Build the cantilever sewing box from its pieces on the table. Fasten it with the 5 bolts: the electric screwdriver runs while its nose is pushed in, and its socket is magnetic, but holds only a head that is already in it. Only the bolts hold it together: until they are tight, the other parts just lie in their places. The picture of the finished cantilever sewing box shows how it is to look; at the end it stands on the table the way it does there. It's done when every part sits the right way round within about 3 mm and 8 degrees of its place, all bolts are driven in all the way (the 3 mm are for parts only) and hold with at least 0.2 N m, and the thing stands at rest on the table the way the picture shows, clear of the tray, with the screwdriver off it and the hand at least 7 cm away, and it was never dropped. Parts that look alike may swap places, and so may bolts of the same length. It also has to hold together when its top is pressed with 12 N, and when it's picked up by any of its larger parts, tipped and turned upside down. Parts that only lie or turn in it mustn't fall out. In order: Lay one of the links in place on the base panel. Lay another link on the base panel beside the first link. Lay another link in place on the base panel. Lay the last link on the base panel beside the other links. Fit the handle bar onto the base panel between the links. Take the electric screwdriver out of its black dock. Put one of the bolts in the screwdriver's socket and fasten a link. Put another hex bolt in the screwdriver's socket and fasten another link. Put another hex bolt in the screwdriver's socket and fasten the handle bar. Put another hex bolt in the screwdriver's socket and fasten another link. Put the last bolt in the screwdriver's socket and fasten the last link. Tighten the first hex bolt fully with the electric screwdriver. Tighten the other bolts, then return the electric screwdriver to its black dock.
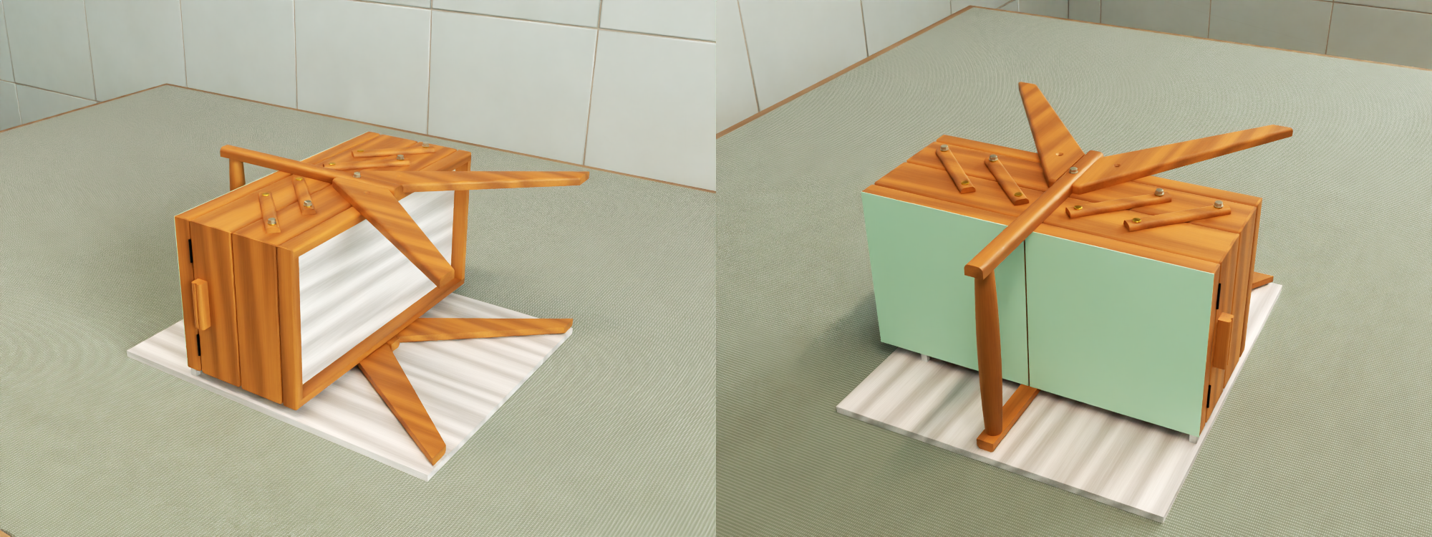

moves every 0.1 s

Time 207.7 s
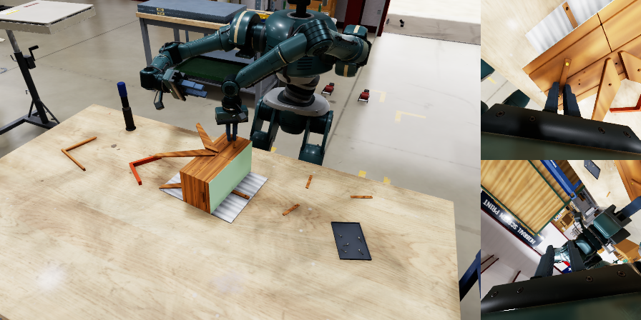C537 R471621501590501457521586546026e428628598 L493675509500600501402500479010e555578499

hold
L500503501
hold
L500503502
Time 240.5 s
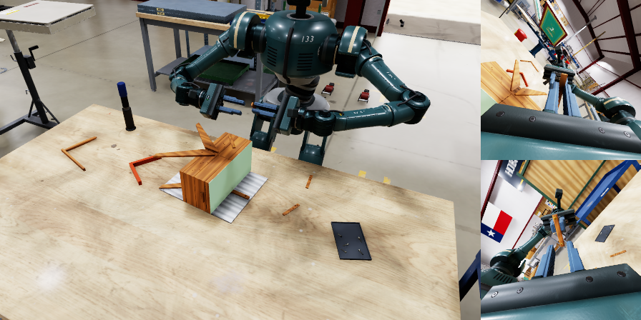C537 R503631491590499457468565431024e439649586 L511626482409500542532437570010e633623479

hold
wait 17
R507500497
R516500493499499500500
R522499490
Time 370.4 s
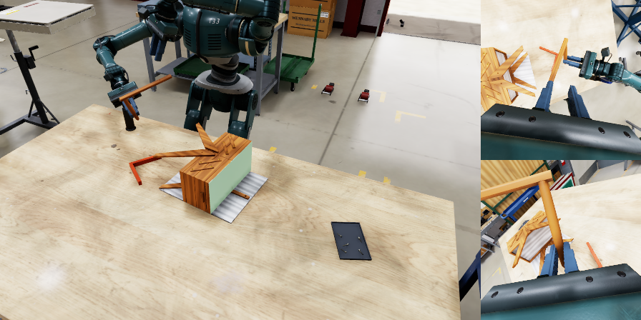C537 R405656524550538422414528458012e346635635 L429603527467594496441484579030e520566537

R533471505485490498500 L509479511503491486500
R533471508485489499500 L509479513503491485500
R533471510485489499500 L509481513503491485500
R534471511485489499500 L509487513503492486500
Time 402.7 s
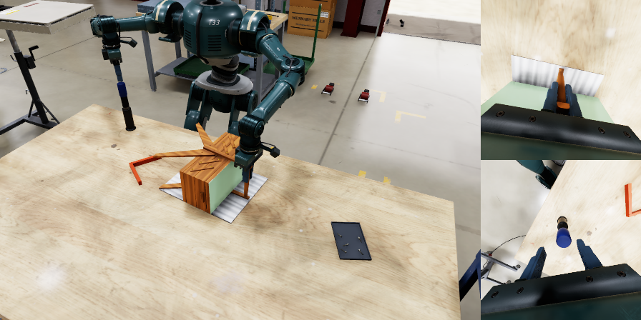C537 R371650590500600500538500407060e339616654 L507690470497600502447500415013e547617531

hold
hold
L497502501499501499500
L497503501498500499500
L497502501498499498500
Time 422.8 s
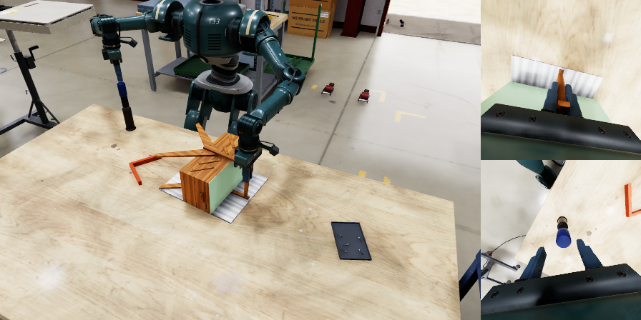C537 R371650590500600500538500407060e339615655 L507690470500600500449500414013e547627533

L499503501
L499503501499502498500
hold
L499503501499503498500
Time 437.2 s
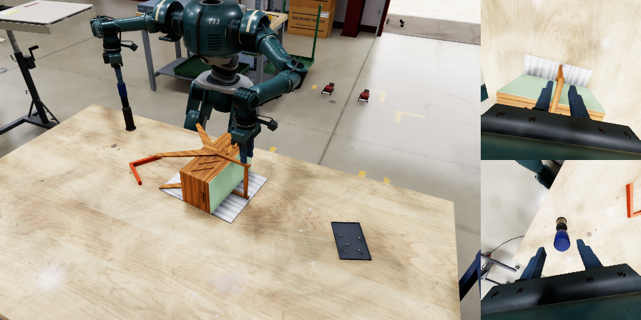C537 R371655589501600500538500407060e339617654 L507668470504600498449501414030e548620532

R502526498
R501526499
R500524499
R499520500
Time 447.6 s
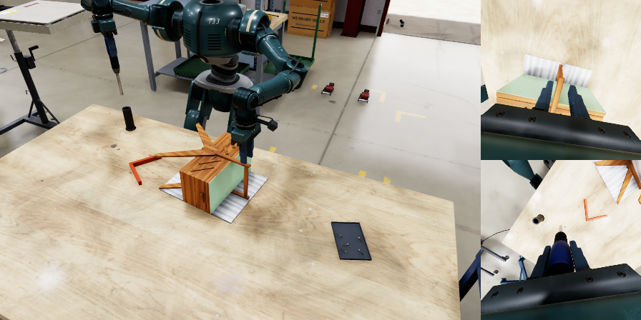C537 R381613558501600500549500413034e350580622 L507668470504600498449501414030e548620532

B500504500
B501507500
B501510500
B501512500
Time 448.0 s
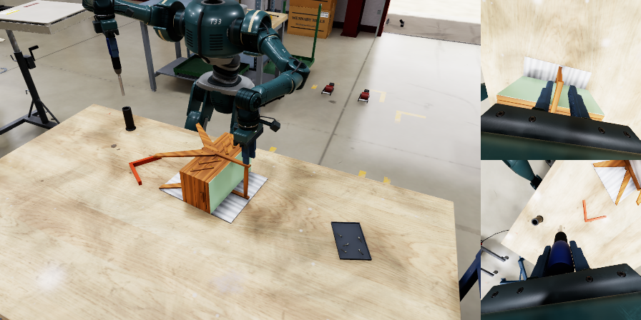C537 R384613556501600500549500413034e352580620 L509668469505600498449501414030e550620530

B501515500
B502517500
B502520499
B502522499
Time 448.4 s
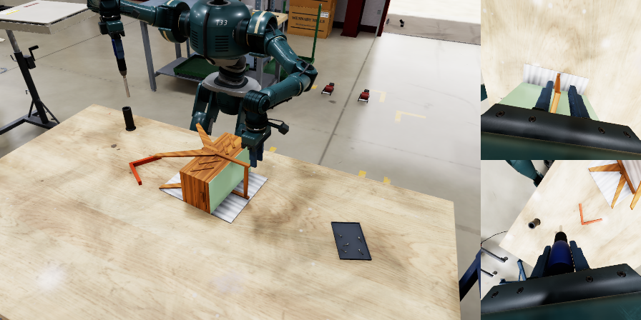C537 R390613552501600500549500413034e359580617 L515668465505600498449501414030e556620526

B502524500
B502526500
B502529500
B503530500
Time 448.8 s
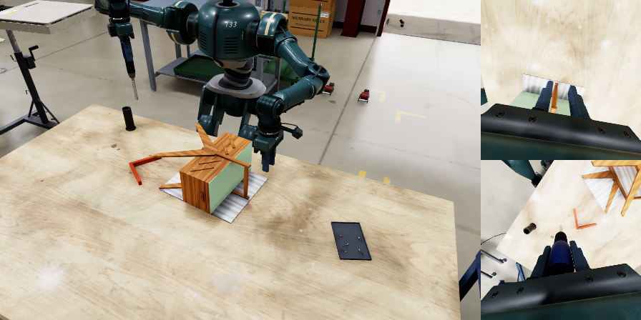C537 R400613547501600500549500413034e369580611 L525668459505600498449501414030e567620521

B503532500
B503533499
B503535499
B503536500
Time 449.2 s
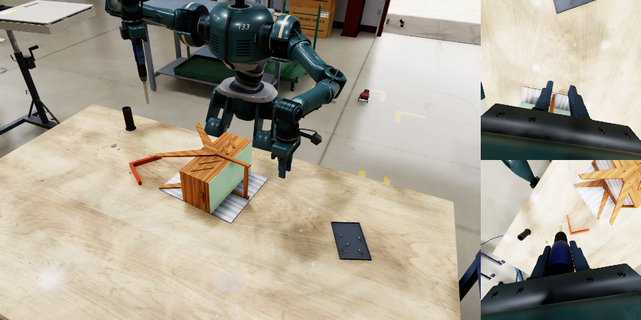C537 R413613539501600500549500413034e382580604 L538668452504600498448501414030e579620513

B503537500
B503537499
B504538499
B504539500
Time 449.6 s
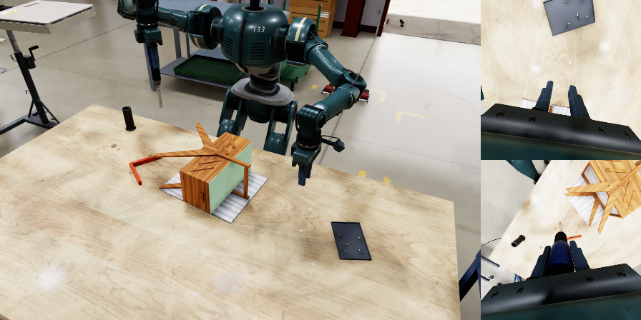C537 R427613531501600500549500413034e396580595 L552668443504600498448501414030e593620504

B503539500
B503539500
B503539499
B504539499
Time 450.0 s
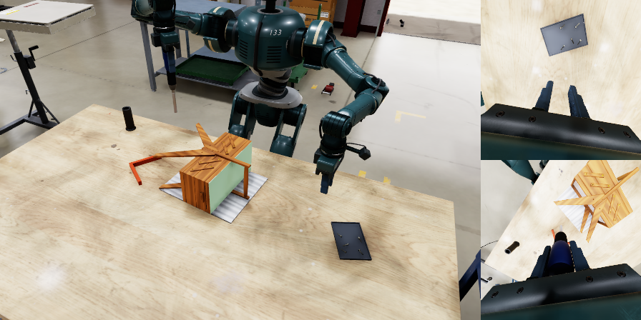C537 R442613522501600500549500413034e411580587 L567668434504600498448501414030e608620495

B504538500
B503537500
B503536499
B503536499
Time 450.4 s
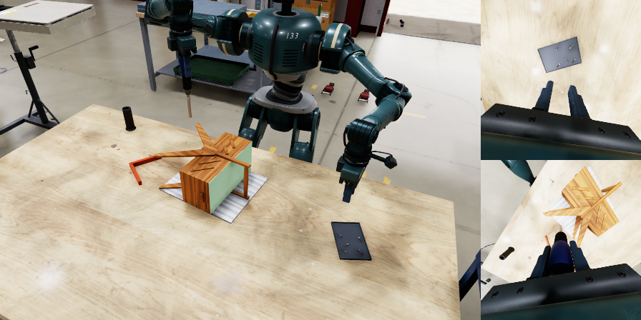C537 R457613514501600500549500413034e425580578 L581668426504600498448501415030e623620487

B503535500
B503533500
B503531500
B503529500
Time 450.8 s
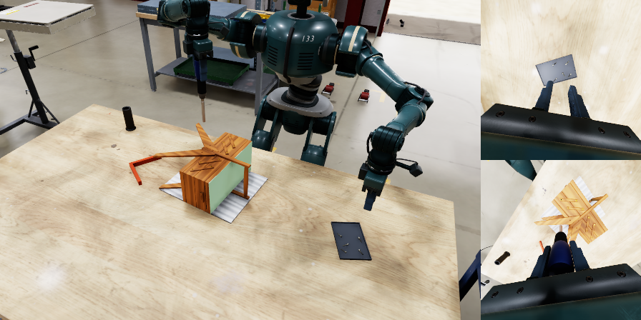C537 R469613506501600500549500413034e438580571 L594668418504600498448501415030e635620479

B502527499
B502526499
B502524500
B502521500
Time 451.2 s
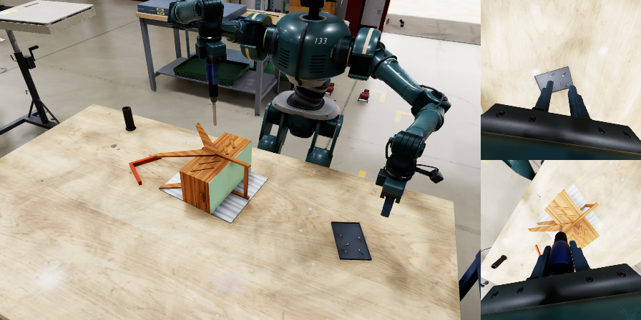C537 R479613500501600500549500413034e448580565 L604668412504600498448501415030e645620473

B502519500
B501516500
B501514500
B501511500
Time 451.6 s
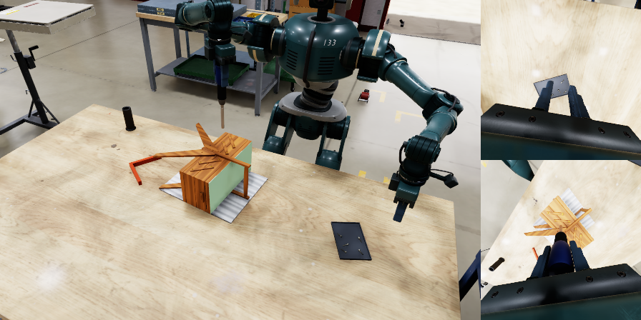C537 R486613497501600500549500413034e455580561 L610668408504600498448501415030e652620469

B501509500
B501506500
B500503500
hold
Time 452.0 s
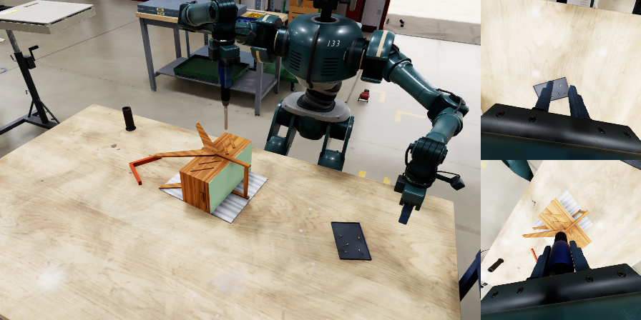C537 R488613495501600500549500413034e457580560 L613668407504600498448501415030e654620468

hold
hold
hold
hold
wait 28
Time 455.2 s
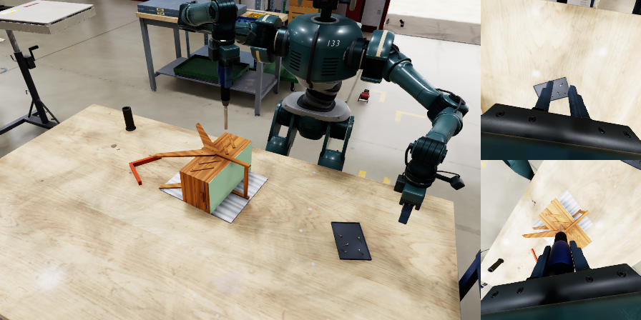C537 R488613495501600500549500413034e457580560 L613668407504600498448501415030e654620468

L496504501500501500479
L489510503500503500500
L480518505500506501500
L472526506501508501500
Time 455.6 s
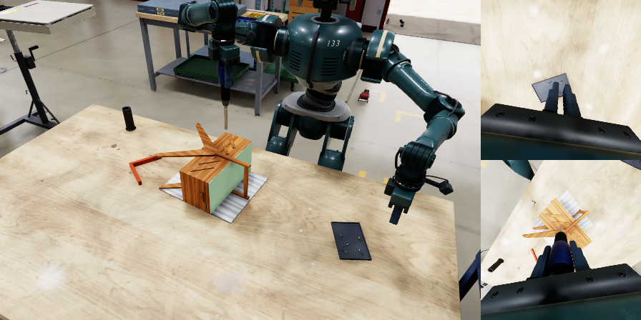C537 R488613495501600500549500413034e457580560 L606674408504600498442501418008e652622467

L468531509501510501500
L467533512501510501500
L467533512500510501500
L467533509500511501500
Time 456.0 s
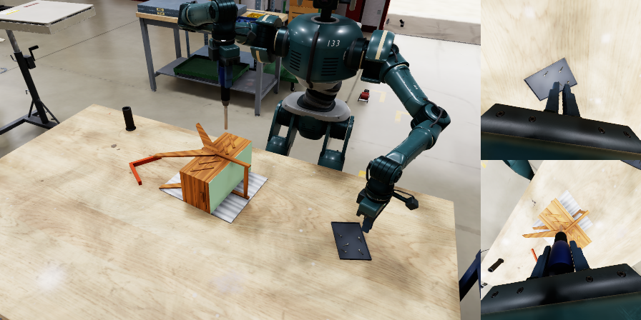C537 R488613495501600500549500413034e457580560 L593687412502600499432501427008e644629467

L468533508501510501500
L471532508501509501500
L479528506500506501500
L490522503500503501500
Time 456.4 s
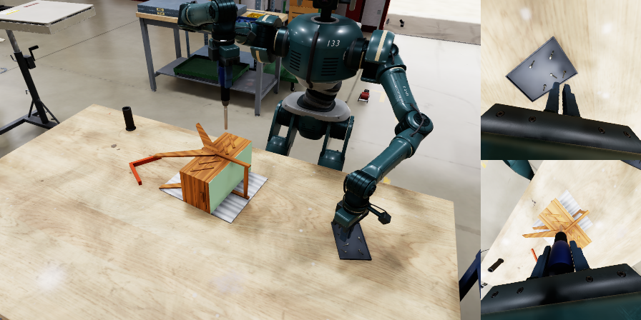C537 R488613495501600500549500413034e457580560 L580702416501600500422501437008e633634467

L497514501
L500506500
hold
hold
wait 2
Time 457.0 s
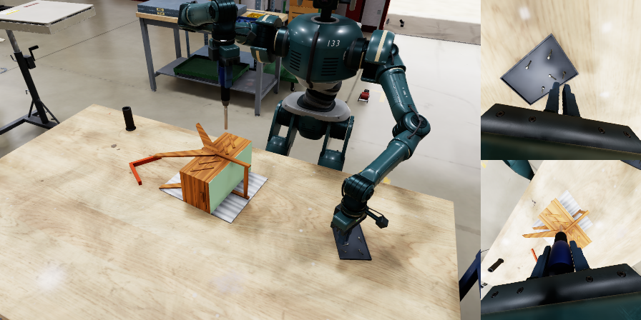C537 R488613495501600500549500413034e457580560 L580705416501600500422501437008e632636468

hold
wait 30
L500501499501498501500
L500502499503496503500
L500503499505494506500
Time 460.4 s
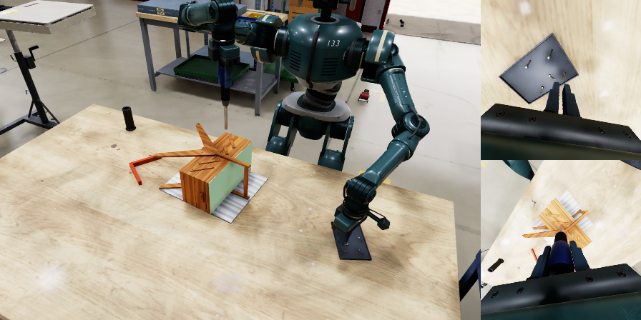C537 R488613495501600500549500413034e457580560 L580705415497600503425500434008e632636468

L501504499507492508500
L501504498508490509500
L501503497509490510500
L501502497509490510500
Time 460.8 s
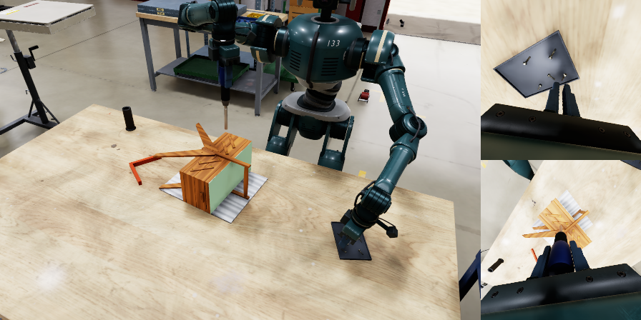C537 R488613495501600500549500413034e457580560 L581707414482597514435499424008e630638468

L501502498508491509500
L500507499505493506500
L500512500503496503500
L500511500
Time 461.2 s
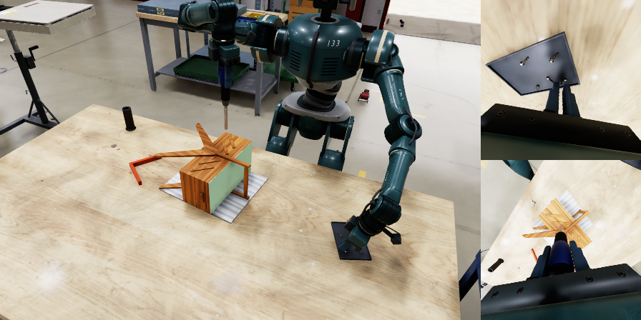C537 R488613495501600500549500413034e457580560 L581711414473594520443500418008e627639469

L500508500
hold
L500502500
L500500500500500500492
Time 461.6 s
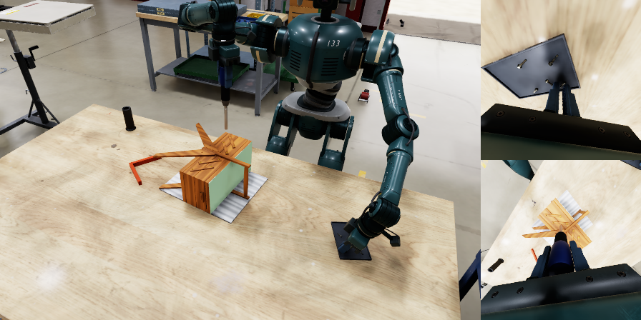C537 R488613495501600500549500413034e457580560 L581712414473594520442500418008e625639469

L500500500
hold
hold
hold
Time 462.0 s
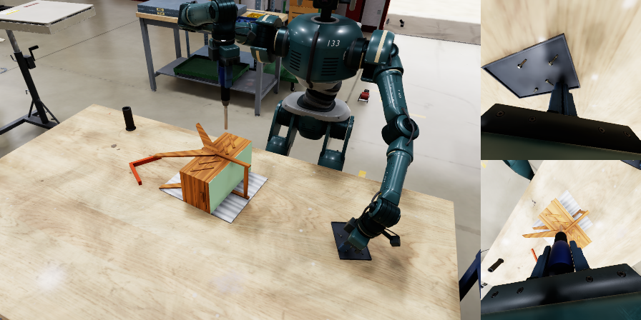C537 R488613495501600500549500413034e457580560 L581712414473594520442500418001e625639469

L501499499
L503499497
L505499496
L507500495
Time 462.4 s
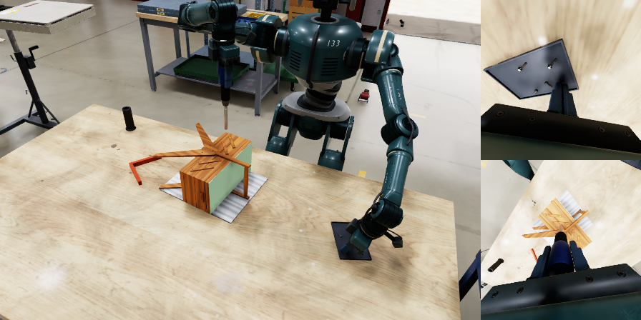C537 R488613495501600500549500413034e457580560 L582712413473594520442500418001e624638468

L505500496
L501500498500500500515
L499500500500500500508
L499500500499500499500
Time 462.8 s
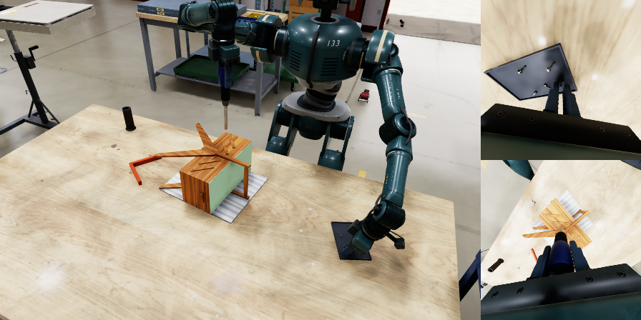C537 R488613495501600500549500413034e457580560 L583712412473594520442500418009e622638468

L500501500497500496500
L500501501494500492500
L499501501492500489500
L499502501491500487500
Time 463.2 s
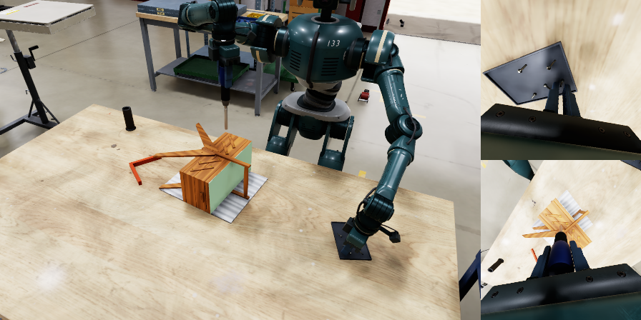C537 R488613495501600500549500413034e457580560 L583712412486598510442500418009e627639469

L499502500491500488500
L499500500492500489500
L500500500495500492500
L500501500497500496500
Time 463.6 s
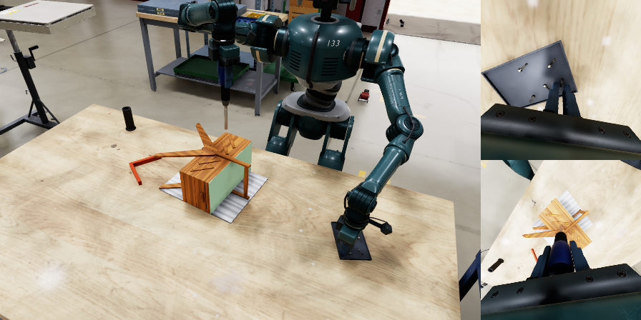C537 R488613495501600500549500413034e457580560 L582713412500600501442500418009e628638468

hold
hold
hold
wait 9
L500501500
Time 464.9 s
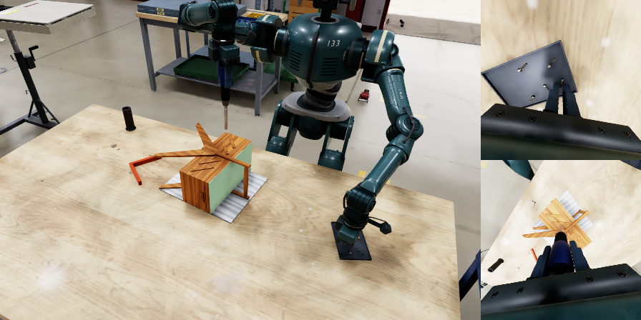C537 R488613495501600500549500413034e457580560 L582713412500600499442500418009e628638468

hold
hold
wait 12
L501500501500500500491
hold
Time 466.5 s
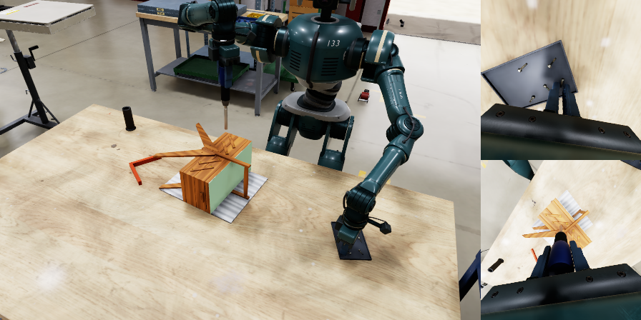C537 R488613495501600500549500413034e457580560 L583713413500600500442500418004e628639468

hold
L500500499
L500499499
R507501496 L500492499
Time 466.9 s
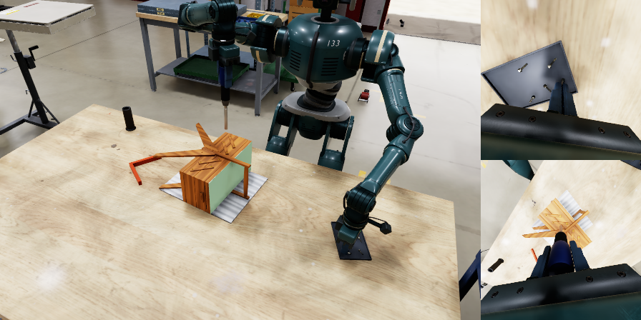C537 R488613495501600500549500413034e457580560 L583713412501600500442500418001e628638468

R517503491 L500481500
R528504485 L498477502497505502500
R537505480 L496478506493510504500
R543506477 L494482509491512505500
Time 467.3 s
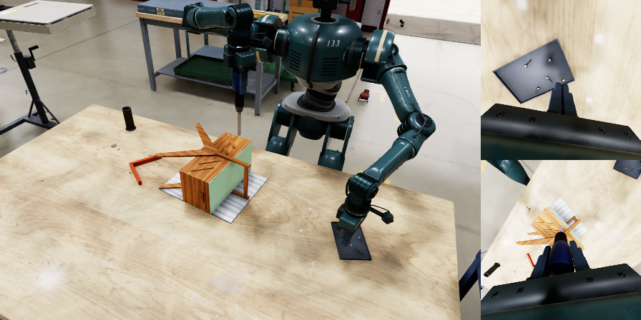C537 R502615488501600501549500413034e462579551 L581703414496600492435492425001e636636468

R546506476 L493485509491513506500
R544506476e529494469 L493486508490513506500
R542506475 L493487508490513507500
R541507475500499500500 L494487507490514507500
